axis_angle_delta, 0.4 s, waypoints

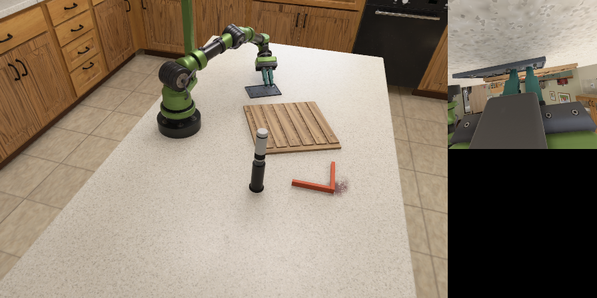R 276 397 25, 35 -73 -59, 90 43 0, 14. Camera 465 -931 772, -22 72 -66, 95 30 1

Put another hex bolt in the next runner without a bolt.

position: 0.0 0.0 -0.3; rotation: -0.50 -0.30 -0.81 0.3
